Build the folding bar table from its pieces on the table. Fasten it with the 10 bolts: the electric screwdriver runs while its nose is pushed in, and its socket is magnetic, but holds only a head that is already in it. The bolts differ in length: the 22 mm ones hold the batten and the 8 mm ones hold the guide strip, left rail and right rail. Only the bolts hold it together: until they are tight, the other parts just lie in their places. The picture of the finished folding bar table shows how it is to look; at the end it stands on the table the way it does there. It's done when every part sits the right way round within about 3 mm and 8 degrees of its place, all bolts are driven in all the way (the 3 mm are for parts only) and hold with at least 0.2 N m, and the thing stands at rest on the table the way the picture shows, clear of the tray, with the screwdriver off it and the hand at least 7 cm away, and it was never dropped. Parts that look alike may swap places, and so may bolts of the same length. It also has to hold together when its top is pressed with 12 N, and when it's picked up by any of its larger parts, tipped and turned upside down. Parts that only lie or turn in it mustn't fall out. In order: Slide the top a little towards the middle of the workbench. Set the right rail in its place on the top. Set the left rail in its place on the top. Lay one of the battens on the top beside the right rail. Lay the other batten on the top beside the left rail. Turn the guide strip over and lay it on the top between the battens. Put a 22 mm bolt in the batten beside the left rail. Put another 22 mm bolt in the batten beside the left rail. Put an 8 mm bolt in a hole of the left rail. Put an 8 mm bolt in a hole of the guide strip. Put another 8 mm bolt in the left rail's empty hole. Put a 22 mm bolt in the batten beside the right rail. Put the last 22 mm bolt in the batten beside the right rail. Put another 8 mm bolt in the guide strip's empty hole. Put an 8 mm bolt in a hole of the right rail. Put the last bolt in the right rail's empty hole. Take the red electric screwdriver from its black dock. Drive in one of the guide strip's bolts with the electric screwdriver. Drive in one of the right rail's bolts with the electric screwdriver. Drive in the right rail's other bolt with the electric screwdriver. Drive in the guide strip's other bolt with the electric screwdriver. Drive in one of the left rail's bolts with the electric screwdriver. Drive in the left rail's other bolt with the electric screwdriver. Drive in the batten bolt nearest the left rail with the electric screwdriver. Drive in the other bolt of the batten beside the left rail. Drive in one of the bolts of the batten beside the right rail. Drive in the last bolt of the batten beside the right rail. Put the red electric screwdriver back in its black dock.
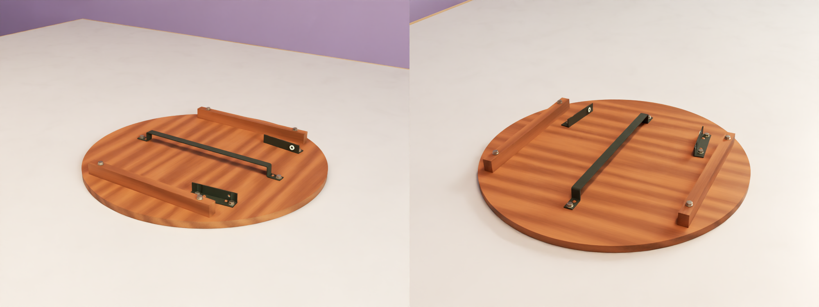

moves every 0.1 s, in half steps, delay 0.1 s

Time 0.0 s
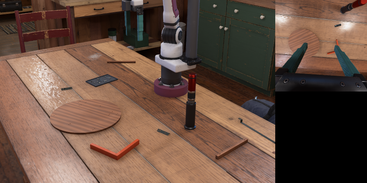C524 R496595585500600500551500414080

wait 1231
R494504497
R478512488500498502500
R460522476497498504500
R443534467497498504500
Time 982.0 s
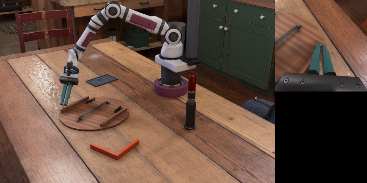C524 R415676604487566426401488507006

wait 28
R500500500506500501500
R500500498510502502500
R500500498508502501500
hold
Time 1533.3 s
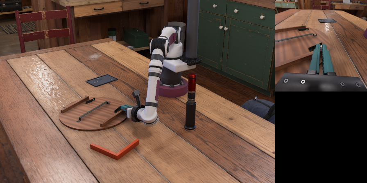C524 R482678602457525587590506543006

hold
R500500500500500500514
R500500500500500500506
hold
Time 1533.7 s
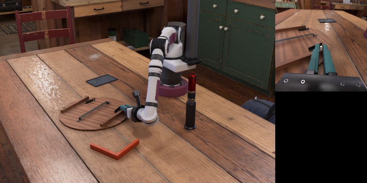C524 R482678602457525587590506543017

hold
hold
hold
hold
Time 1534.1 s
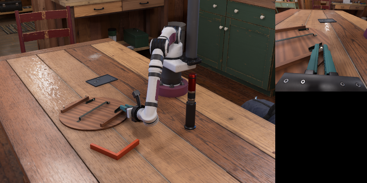C524 R482678602457525587590506543012

hold
hold
hold
hold
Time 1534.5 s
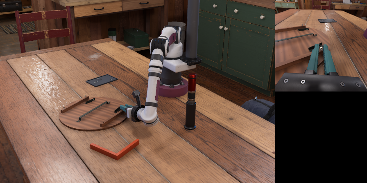C524 R482678602457525587590506543012

hold
hold
hold
hold
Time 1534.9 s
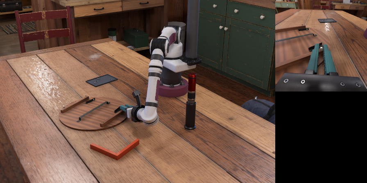C524 R482678602457525586590506543012

hold
hold
hold
hold
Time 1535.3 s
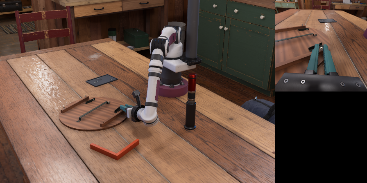C524 R482678602457525587590506543012

hold
hold
hold
hold
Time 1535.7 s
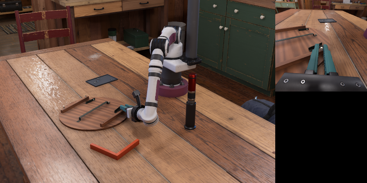C524 R482678602457525587590506543012

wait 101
R500498500500500500507
R498482502497504504500
R493462505495508507500
R481464517486522522500
R468478531477540536500
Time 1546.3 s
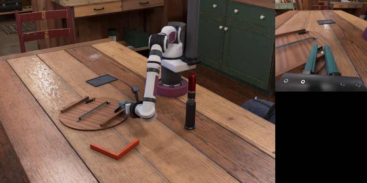C524 R481673603460527588592512538019

R463490538474550544500
R462494542475552548500
R462496542481554549500
R462500542483554550500
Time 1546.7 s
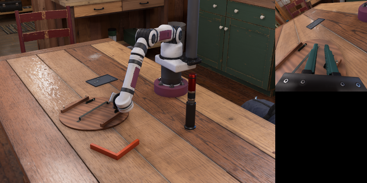C524 R473671612484535593588547497019

R464500542487554550500
R468498543491554549500
R467500545493556550500
R469502547495556550500
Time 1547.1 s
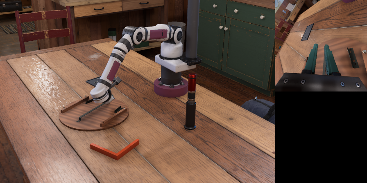C524 R465671621509542590555574460019

R471500548499556549500
R471498550502558547500
R470498552504560545500
R470500552508560544500
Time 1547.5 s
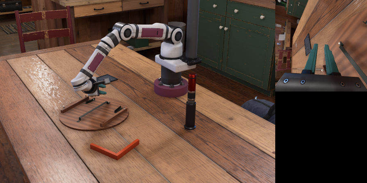C524 R458671632532550581503584447019

R472502552513560543500
R475502550513562543500
R476502553515562541500
R478504555518562538500
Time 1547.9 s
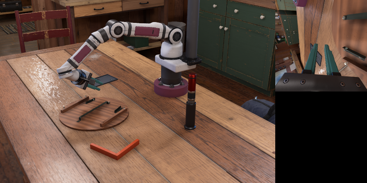C524 R452671643550557565452581465019

R480504555520564536500
R479502557522566535500
R481502560523566531500
R483502562525566529500
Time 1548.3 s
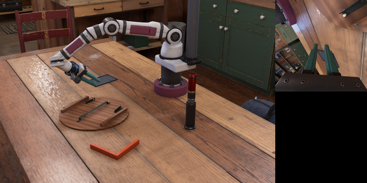C524 R447672656562563546426566510019

R484502564528566527500
R486504565526566525500
R490504565527568521500
R492504566529568519500
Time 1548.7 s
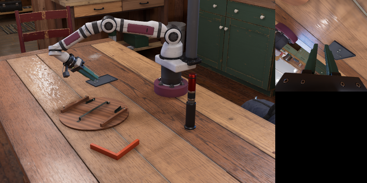C524 R444673670568569524433545559019

R492506568530568516500
R493508572530570514500
R497508575530570512500
R501508575529572509500
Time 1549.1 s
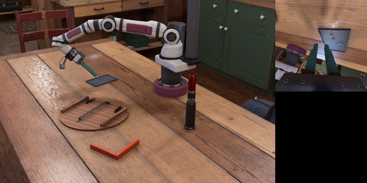C524 R443674686567574503473521594019

R506514570527568507500
R509522563526562505500
R507530542518542501500
R503538517508518501500
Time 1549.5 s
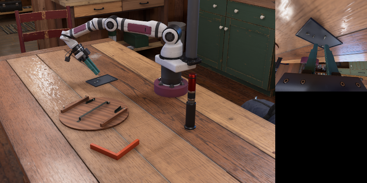C524 R444678700561578485521502598019

R501528504502504500500
hold
R498502500
R498500500
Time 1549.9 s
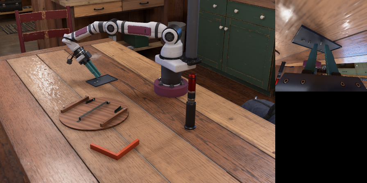C524 R444682701561578484526500597019

hold
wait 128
R500500500500502500494
R500506500500504500500
R500512500500506500500
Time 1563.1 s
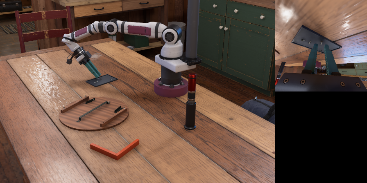C524 R444682701561578484526500597019

R500514500
R500514500500502500500
R500508500
R500504500500500500487
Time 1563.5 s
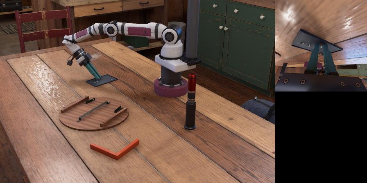C524 R444685701560578482529500596013

hold
hold
hold
hold
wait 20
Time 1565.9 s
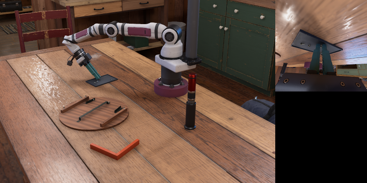C524 R444685701560578482528500596006

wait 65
R500502500
R500484500
R499464496498498502500
R493454472487488506500
R485458447474478509500
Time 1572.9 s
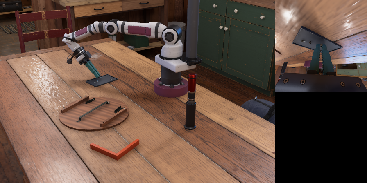C524 R444681701560578482528501596006

R482472421463470514500
R483488403454466518500
R484496397454466520500
R484498399453466522500
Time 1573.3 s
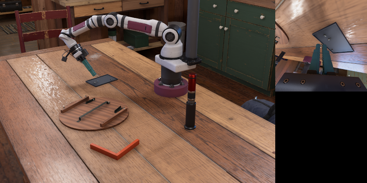C524 R440675685556578474505528596006

R486498398453468524500
R488496396455472524500
R490490397457474525500
R493486395459474525500
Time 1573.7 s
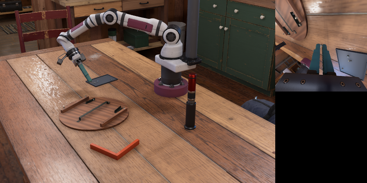C524 R437675662551577462475556579006

R495484395459476525500
R499484396459478525500
R501484396460482527500
R502482397462484528500
